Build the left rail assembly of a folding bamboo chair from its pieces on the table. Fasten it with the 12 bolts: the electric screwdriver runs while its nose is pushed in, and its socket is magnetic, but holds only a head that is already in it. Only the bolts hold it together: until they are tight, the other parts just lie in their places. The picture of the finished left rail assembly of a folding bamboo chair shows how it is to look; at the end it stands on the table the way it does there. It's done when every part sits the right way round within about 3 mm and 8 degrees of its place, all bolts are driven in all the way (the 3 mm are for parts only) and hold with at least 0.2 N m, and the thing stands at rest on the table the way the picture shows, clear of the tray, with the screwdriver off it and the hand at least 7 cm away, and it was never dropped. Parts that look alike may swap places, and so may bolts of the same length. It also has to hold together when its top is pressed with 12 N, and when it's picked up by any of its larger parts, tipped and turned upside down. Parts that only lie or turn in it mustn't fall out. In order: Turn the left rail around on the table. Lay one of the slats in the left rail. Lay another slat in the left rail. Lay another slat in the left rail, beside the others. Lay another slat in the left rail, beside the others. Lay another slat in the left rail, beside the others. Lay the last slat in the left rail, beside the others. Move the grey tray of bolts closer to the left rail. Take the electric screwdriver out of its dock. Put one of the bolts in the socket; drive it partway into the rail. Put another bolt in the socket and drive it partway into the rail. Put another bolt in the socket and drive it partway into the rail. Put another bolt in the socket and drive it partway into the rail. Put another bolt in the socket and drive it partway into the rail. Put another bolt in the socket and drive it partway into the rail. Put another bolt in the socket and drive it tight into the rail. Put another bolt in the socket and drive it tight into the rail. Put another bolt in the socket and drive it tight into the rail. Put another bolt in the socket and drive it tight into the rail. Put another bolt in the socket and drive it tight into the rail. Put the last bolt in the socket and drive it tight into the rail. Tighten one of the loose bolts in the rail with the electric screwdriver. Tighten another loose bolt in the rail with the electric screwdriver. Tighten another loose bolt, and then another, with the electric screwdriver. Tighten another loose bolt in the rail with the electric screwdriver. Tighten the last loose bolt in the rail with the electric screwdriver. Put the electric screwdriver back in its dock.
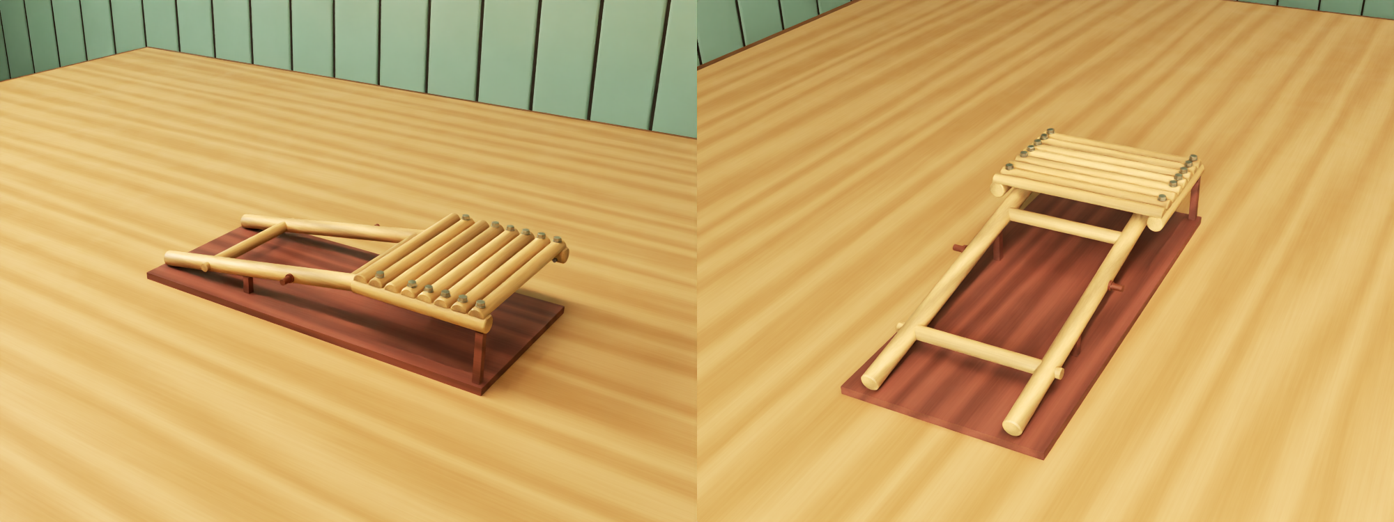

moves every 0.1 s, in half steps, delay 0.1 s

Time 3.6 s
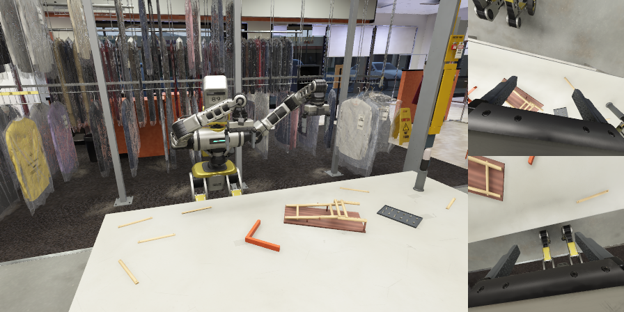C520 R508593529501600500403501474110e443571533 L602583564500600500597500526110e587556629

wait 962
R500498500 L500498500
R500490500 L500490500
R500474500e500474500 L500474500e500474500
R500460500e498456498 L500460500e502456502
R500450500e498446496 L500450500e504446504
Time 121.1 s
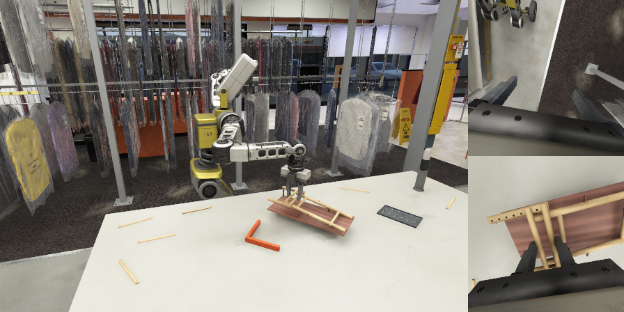C520 R562635488501600501580500440037e490582486 L537557738500600500474500597110e471529724

hold
R500498500498500498500
hold
hold
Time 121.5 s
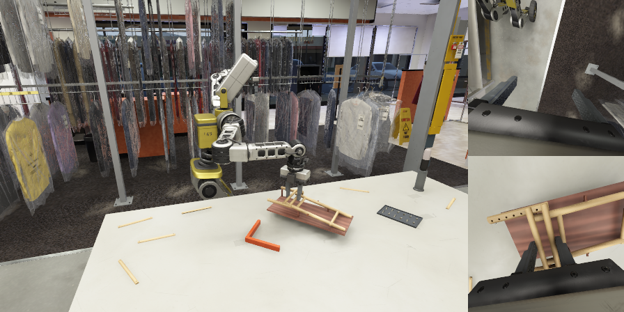C520 R562635488500600500582500443037e489582486 L537558738500600500474500597110e471529724

hold
R500500500
R500504502
R500510502
R500518500
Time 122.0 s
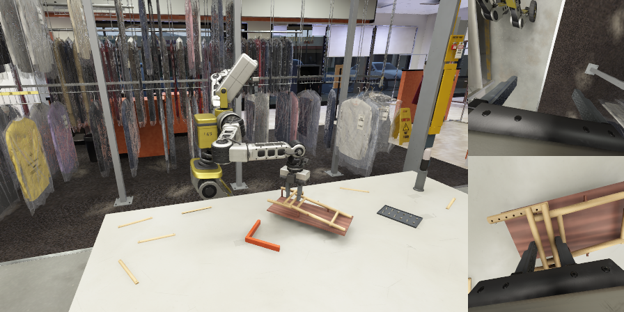C520 R562637488500600500582500443037e489582486 L537558738500600500474500597110e471529724

R500522500500500498500
R500522500
R502518498
R502514498
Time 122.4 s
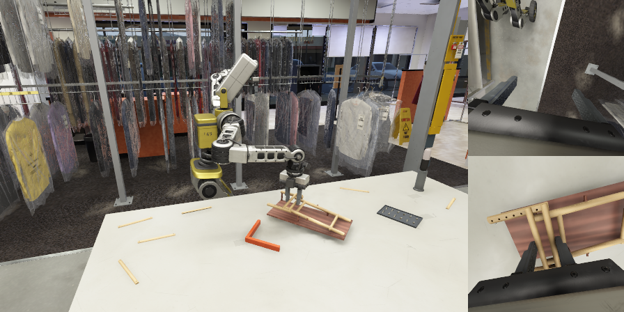C520 R562642488501600501582500442037e490582486 L537558738500600500474500597110e471529724

R500508500
hold
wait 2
R500500500
hold
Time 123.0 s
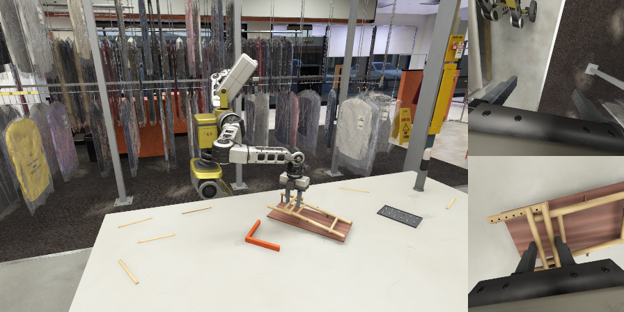C520 R562643488501600500582500442037e490582486 L537558738500600500474500597110e471529724

R500500500
R500502500
R500506500
R500506500
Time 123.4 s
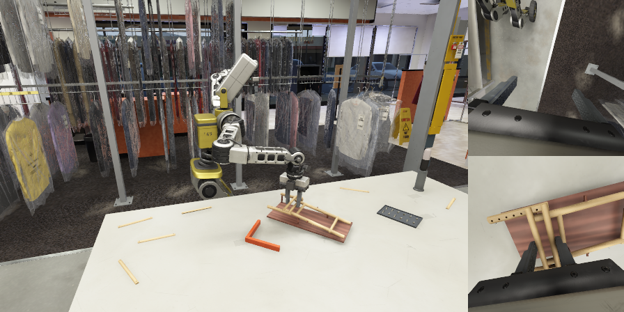C520 R562644488501600500582500442037e490582486 L537558738500600500474500597110e471529724

R500506500
R500506500
R500506500
R500508500
